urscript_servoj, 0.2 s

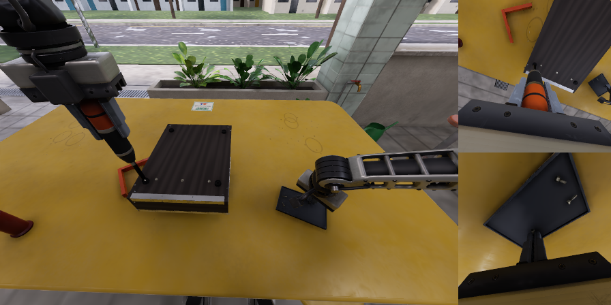R joints 88 57 -120 124 -126 75 -52, 366 -273 17, 20 -24 -95, 77 63 0, 2. L joints 127 57 -101 117 -64 98 -110, 352 222 306, 1 -1 -100, 16 -99 1, 34. Torso joints 365. Base. Head 0 45. Camera 121 0 481, 71 0 -71, 0 -100 0
servoj([1.5393, 0.9969, -2.0925, 2.1646, -2.1912, 1.3168, -0.9157]) # right
rq_move(251) # right
servoj([2.2145, 0.9949, -1.7653, 2.0507, -1.1093, 1.7144, -1.9243]) # left
rq_move(176) # left
set_torso([0.365])
set_base([0.000, 0.000, 0.0000])
set_head([0.0004, 0.7871])

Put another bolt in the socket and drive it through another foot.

servoj([1.5337, 0.9958, -2.0954, 2.1589, -2.1947, 1.3100, -0.9148]) # right
rq_move(254) # right
servoj([2.2105, 0.9906, -1.7667, 2.0482, -1.1125, 1.7128, -1.9237]) # left
rq_move(200) # left
set_head([0.0031, 0.7871])
